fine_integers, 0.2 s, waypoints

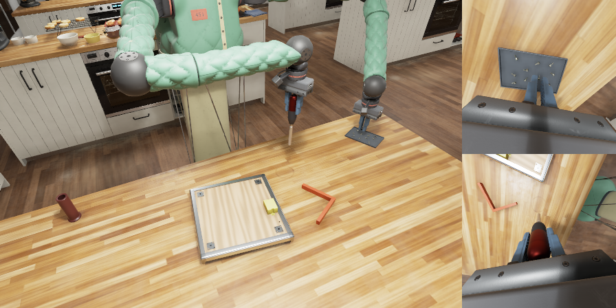R 637 138 294, 0 -1 -100, -90 -45 0, 32. L 582 559 50, 0 0 -100, -94 -35 0, 9. Base. Camera 1390 -357 821, -74 24 -63, 36 93 -7
63684,13772,29365,26623,-16495,180,3223,58228,55918,4972,25734,-17945,25,863,0,0,0

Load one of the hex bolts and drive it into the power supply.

63694,13790,29442,26624,-16497,178,28,58145,55918,4288,25739,-18031,2,932,-1,1,3
